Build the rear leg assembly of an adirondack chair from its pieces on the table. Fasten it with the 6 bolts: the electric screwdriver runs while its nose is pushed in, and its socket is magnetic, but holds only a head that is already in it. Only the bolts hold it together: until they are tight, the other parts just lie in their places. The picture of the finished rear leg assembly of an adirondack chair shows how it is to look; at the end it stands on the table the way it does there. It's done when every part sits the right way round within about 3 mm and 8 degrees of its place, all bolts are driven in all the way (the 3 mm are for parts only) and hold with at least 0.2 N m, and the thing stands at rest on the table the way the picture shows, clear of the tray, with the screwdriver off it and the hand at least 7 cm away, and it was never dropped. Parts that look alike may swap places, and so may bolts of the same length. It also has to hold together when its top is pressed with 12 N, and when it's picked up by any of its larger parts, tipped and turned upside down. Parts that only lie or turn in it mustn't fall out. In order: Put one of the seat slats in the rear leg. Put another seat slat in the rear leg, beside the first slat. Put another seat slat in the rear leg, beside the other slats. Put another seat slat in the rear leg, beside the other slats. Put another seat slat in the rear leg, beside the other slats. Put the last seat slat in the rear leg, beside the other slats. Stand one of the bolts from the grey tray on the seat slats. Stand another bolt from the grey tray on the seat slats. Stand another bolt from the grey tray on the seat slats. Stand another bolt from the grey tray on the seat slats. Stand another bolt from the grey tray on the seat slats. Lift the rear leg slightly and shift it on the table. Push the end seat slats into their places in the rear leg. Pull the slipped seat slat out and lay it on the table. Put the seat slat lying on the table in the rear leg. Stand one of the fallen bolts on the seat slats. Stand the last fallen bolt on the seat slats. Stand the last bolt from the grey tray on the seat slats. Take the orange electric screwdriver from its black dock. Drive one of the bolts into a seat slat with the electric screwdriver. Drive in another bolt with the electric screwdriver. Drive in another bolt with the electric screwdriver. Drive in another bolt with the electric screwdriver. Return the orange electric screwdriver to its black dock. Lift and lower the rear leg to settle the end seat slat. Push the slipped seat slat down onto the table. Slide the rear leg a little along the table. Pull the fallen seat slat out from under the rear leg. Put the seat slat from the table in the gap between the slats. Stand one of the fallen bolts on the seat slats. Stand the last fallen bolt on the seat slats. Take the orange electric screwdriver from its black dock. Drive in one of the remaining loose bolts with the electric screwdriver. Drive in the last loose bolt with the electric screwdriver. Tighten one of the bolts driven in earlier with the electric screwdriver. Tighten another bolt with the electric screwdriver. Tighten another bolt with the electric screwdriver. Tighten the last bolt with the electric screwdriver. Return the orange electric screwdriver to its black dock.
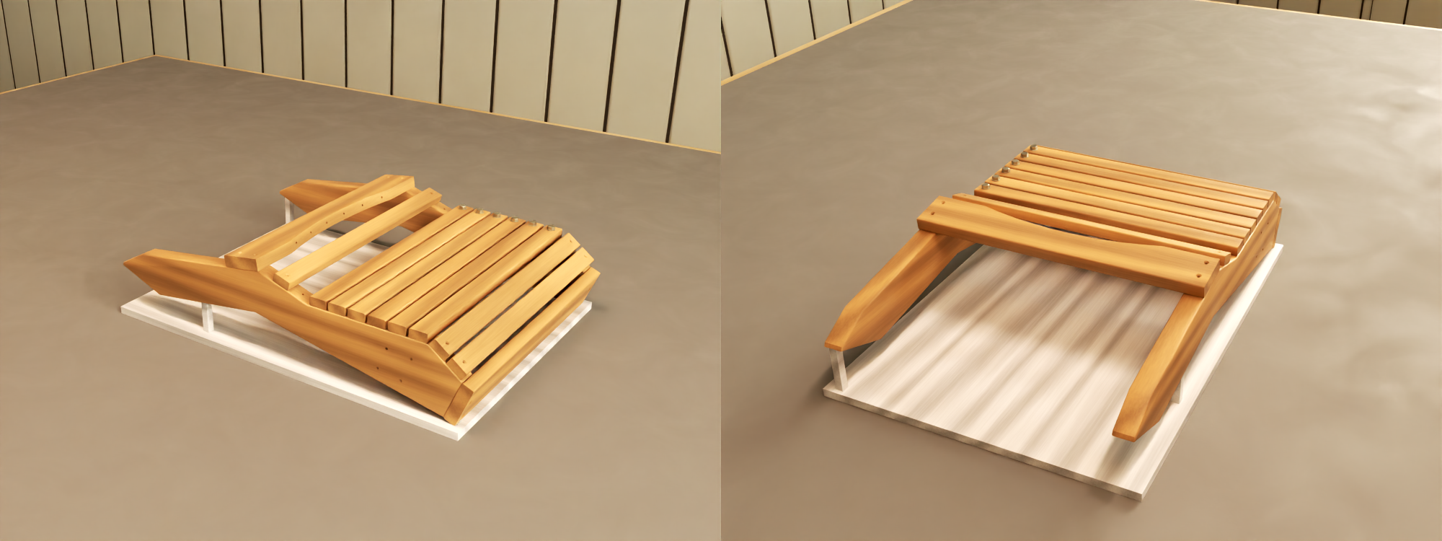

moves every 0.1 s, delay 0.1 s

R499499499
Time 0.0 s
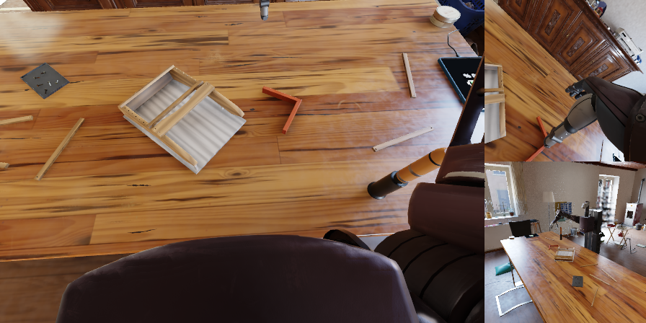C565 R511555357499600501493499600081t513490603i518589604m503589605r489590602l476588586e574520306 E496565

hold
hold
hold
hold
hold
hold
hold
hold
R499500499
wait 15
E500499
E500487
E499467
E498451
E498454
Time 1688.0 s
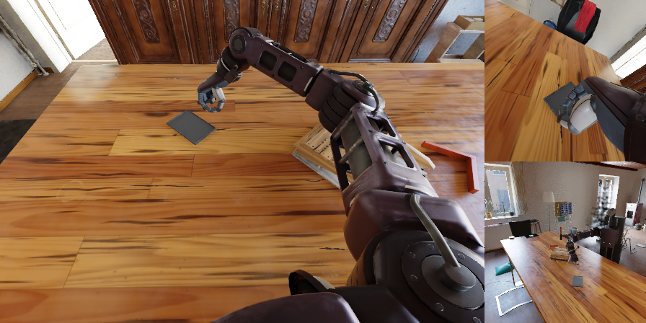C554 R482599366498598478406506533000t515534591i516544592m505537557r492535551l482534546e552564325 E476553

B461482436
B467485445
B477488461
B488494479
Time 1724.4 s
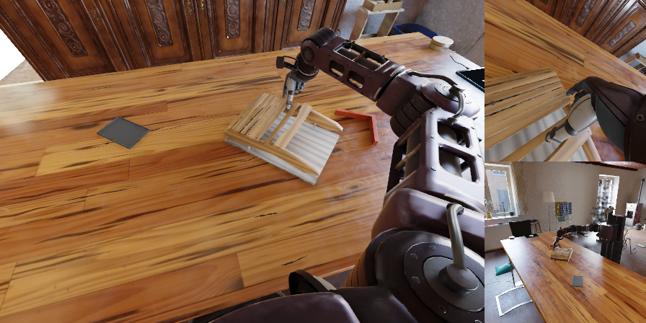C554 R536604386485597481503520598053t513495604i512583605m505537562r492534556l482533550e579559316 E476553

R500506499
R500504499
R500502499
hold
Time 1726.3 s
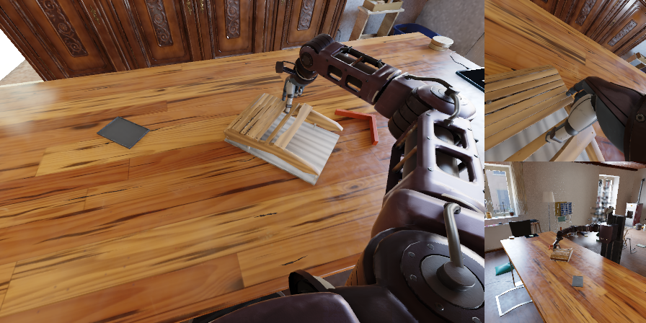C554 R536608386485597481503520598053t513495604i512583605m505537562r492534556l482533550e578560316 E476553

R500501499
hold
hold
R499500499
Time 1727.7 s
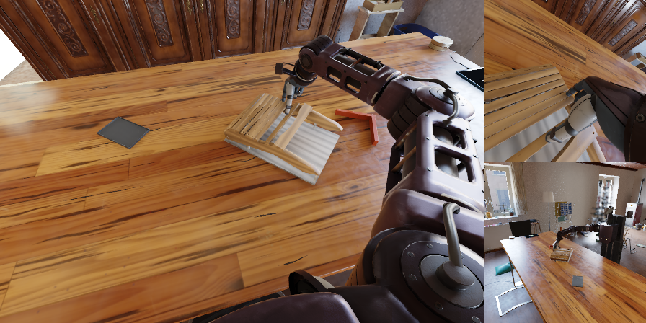C554 R536608386485597481503520598053t513495604i512583605m505537562r492534556l482533550e578560316 E476553

hold
Ri501501500
hold
hold
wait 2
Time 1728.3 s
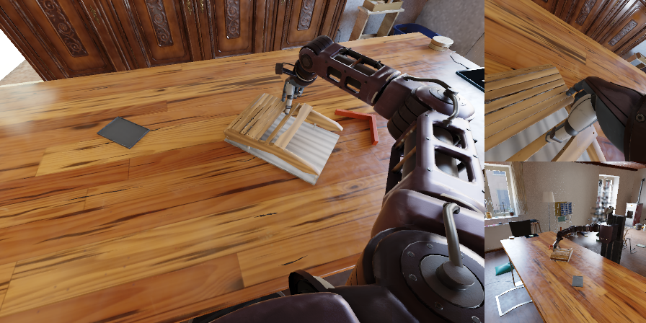C554 R536608386485597481503520598053t513495604i513584605m505537562r492534556l482533550e578560316 E476553

Ri500499500
hold
Ri499499500
hold
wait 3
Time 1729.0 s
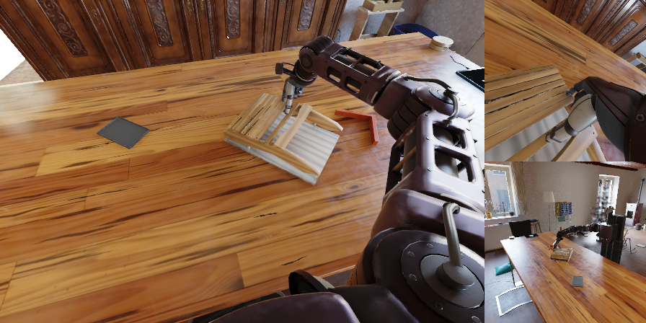C554 R536608386485597481503520598053t513495604i512583605m505537562r492534556l482533550e578560316 E476553

hold
hold
hold
hold
hold
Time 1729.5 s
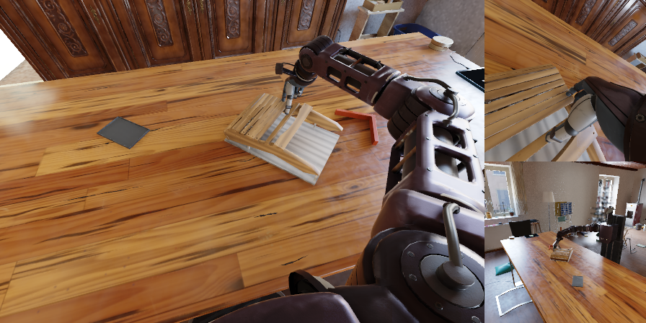C554 R536608386485597481503520598053t513495604i512583605m505537562r492534556l482533550e578560316 E476553

hold
R500500498
hold
R501500498
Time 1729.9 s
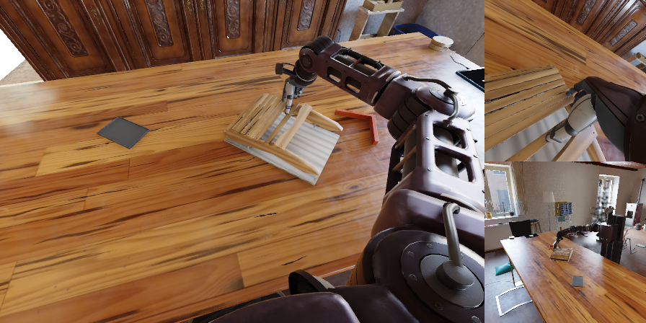C554 R537609386485597481503520598053t513495604i512584605m505537562r492534556l482533550e578560316 E476553

R501499498
R501499498
R501499498
R501499498i501500500
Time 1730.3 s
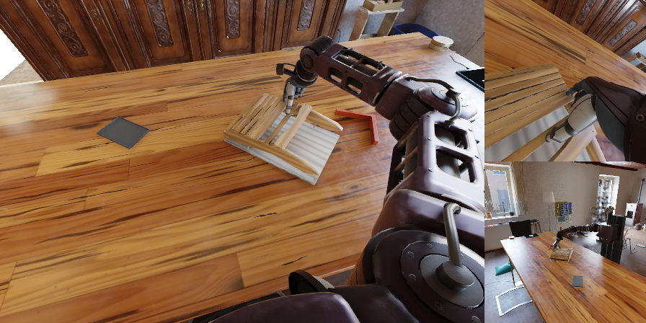C554 R537608386485597481503520598053t513495604i512584605m505537562r492534556l482533550e579560315 E476553

R501499498
R501499498
R501499498
Ri499500500
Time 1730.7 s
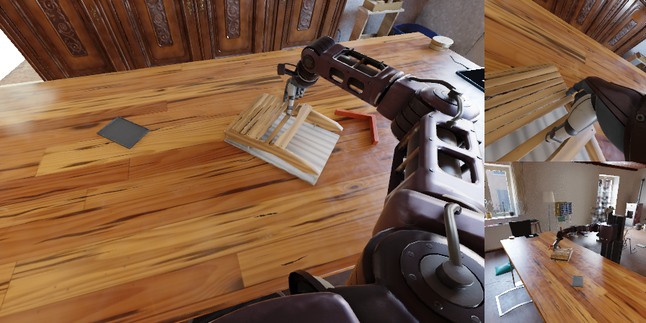C554 R538608385485597481503520598053t513495604i513584605m505537562r492534556l482533550e579560315 E476553

R500500498
R501500498
hold
R501499499
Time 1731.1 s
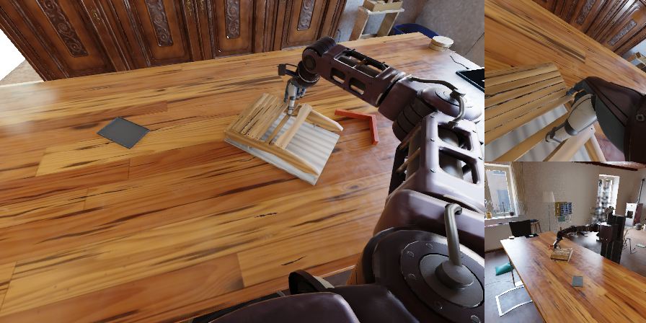C554 R538609385485597481503520598053t513495604i513584605m505537562r492534556l482533550e580560315 E476553

hold
hold
hold
hold
hold
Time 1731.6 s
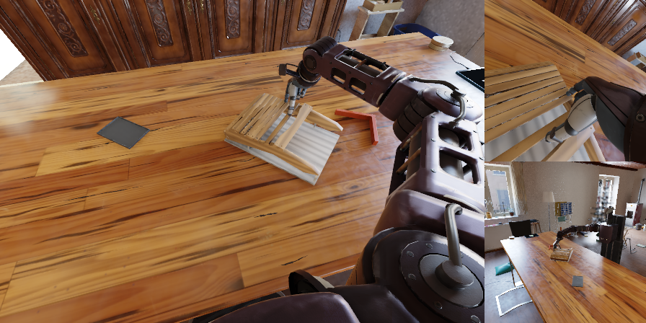C554 R538608385485597481503520598053t513495604i512584605m505537562r492534556l482533550e580560314 E476553

hold
hold
hold
hold
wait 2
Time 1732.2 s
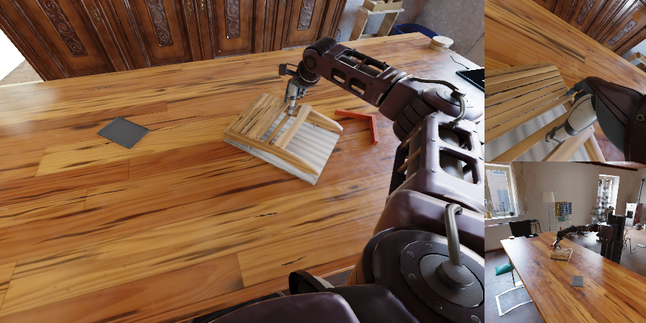C554 R538608385485597481503520598053t513495604i512584605m505537562r492534556l482533550e580560314 E476553

hold
hold
hold
hold
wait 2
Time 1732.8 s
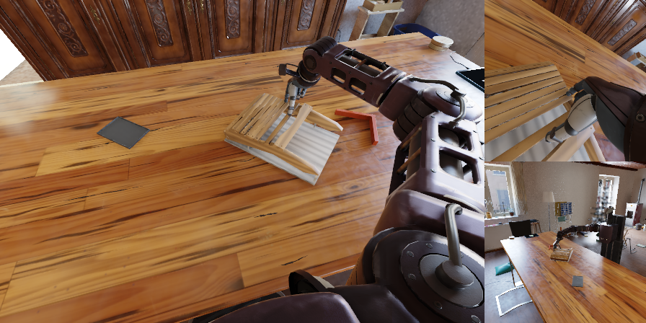C554 R538608385485597481503520598053t513495604i512584605m505537562r492534556l482533550e580560314 E476553

hold
hold
hold
hold
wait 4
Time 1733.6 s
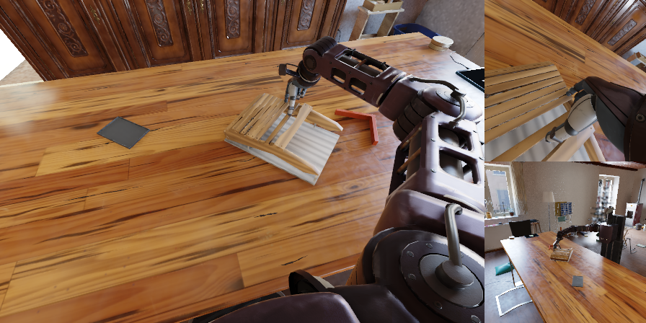C554 R538608385485597481503520598053t513495604i512584605m505537562r492534556l482533550e580560314 E476553

hold
hold
hold
hold
hold
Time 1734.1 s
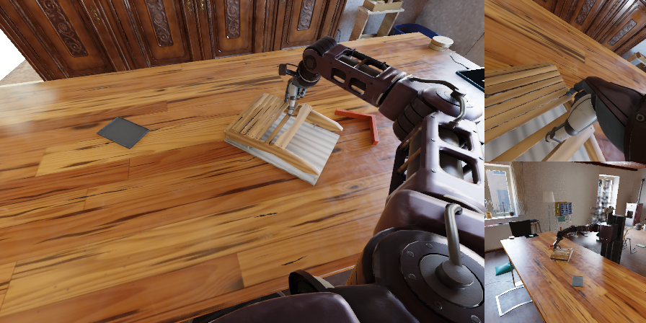C554 R538608385485597481503520598053t513495604i512584605m505537562r492534556l482533550e580560314 E476553

hold
hold
hold
hold
hold
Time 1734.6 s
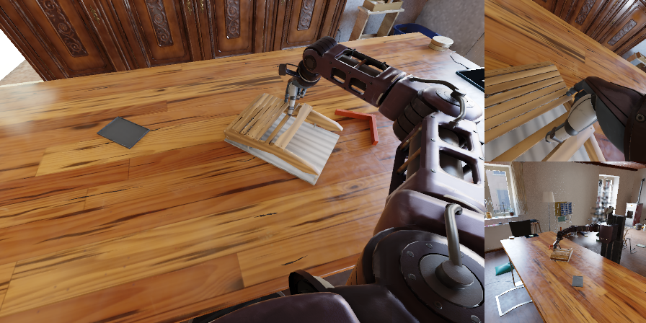C554 R538608385485597481503520598053t513495604i512584605m505537562r492534556l482533550e580560314 E476553

hold
hold
hold
hold
hold
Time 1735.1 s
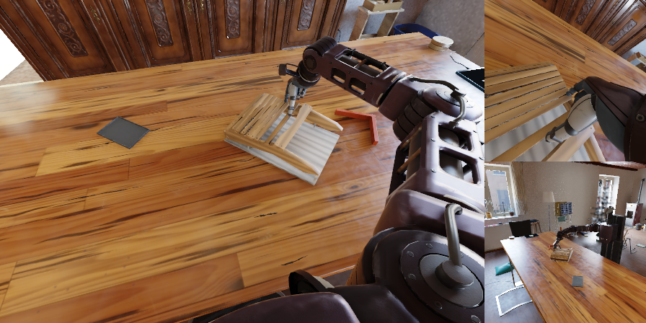C554 R538608385485597481503520598053t513495604i512584605m505537562r492534556l482533550e580560314 E476553

hold
hold
hold
hold
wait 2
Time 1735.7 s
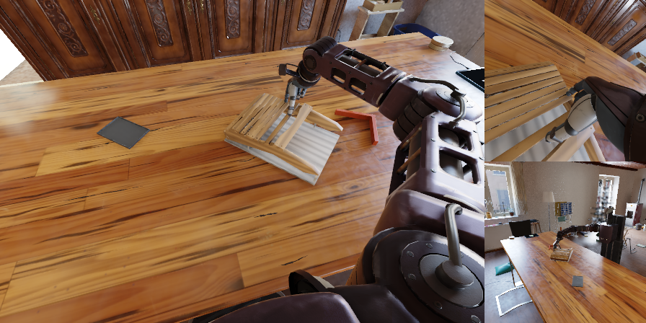C554 R538608385485597481503520598053t513495604i512584605m505537562r492534556l482533550e580560314 E476553

hold
hold
hold
hold
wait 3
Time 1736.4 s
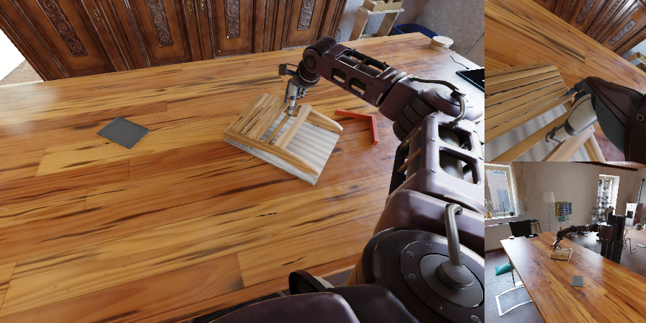C554 R538608385485597481503520598053t513495604i512584605m505537562r492534556l482533550e580560314 E476553

hold
R499498499
R499495499
R498492499
R497489500
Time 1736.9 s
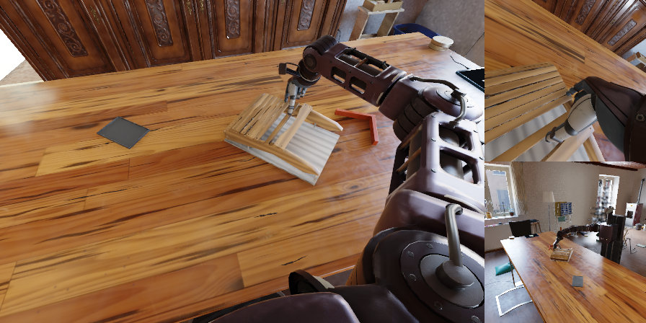C554 R538607385485597481503520598053t513495604i512584605m505537562r492534556l482533550e580560314 E476553

R496486501
R494483504
R493481505
R494484505
